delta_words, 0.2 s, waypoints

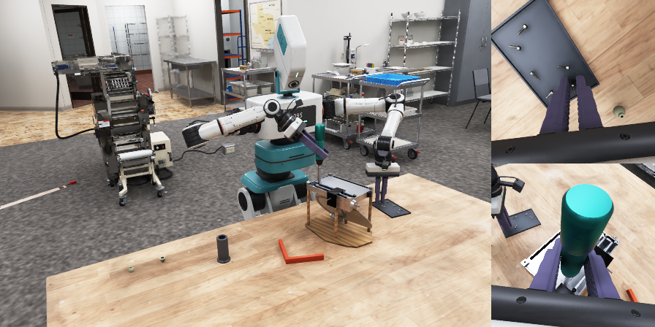R 270 462 1346, 73 64 -24, -31 0 -95, 30. L 548 744 1511, 0 100 1, -100 -1 9, 11. Base. Camera 768, -2 34 94, 100 5 0

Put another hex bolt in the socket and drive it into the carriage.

R right 1 down 4 near 1 tipaway 0 close 30 L down 5 tipaway 0 B500500500
